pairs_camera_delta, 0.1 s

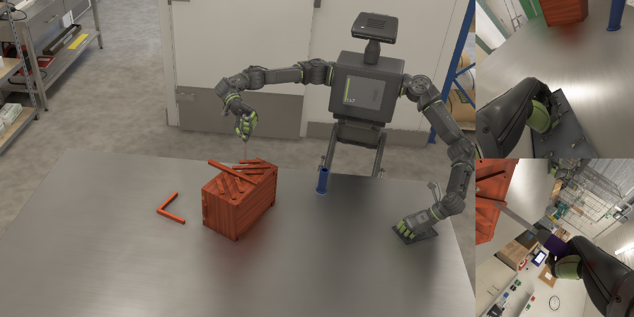R 17 -78 1650, -19 75 -63, 97 24 0, 0, tips 35 62 103, 19 35 71, 5 34 70, -9 31 66, -21 38 54. L 649 283 1857, -14 60 78, 95 -14 28, 0, tips 18 -40 107, 19 -53 108, 6 -43 74, -10 -40 66, -21 -39 59. Base. Camera 2090, 1 -80 -60

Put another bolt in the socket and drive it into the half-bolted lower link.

R: position x=+0 y=+0 z=+0 rotation rx=+0.3 ry=+0.0 rz=+0.0 thumb thumb_x=-1 thumb_y=+2 thumb_z=-1 index index_x=+2 index_y=+9 index_z=-14 middle middle_x=+0 middle_y=+9 middle_z=-12 ring ring_x=-1 ring_y=+12 ring_z=-14 little little_x=+1 little_y=+0 little_z=+1 | L: position x=+0 y=+1 z=+2 rotation rx=+0.1 ry=+0.1 rz=-0.1 thumb thumb_x=-1 thumb_y=-3 thumb_z=-1 index index_x=+0 index_y=+3 index_z=-2 middle middle_x=+0 middle_y=+0 middle_z=+0 ring ring_x=+0 ring_y=+0 ring_z=+0 little little_x=+0 little_y=+0 little_z=+0 | base forward=+0 left=+0 turn_left=+0.0
